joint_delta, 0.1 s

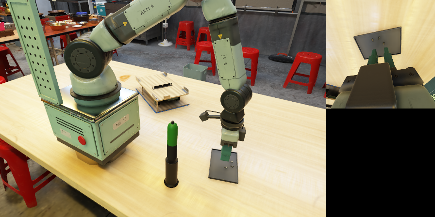R joints 60 52 -11 111 28 19 -21, 158 -440 56, 0 1 -100, -96 -29 0, 22. Camera -430 -567 579, 72 46 -51, 54 -84 -1

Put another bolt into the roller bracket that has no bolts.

R516519503493516485510500
